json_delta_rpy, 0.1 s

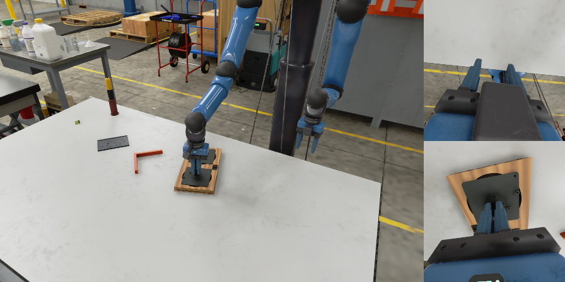R 648 -158 59, 1 0 -100, 36 -93 0, 9. L 361 200 124, 2 0 -100, -6 -100 0, 52. Base. Camera 1394 328 791, -73 -41 -55, -49 87 1

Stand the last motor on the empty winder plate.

{"right": {"position": {"x": 0.0, "y": 0.0, "z": -0.7}, "grip": 0.00}}
